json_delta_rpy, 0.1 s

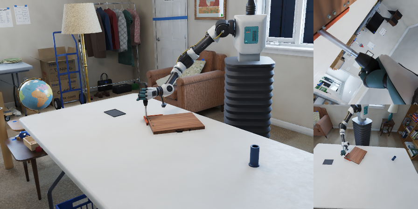R 324 -736 163, 3 -100 -1, 100 3 4, 0, tips 35 64 103, 20 38 68, 5 37 68, -9 34 62, -23 34 56. Base. Camera 2206 -254 692, -94 -17 -29, -17 98 -4

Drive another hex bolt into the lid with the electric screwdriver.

{"arm": {"position": {"x": 0.1, "y": -0.1, "z": 1.9}}}
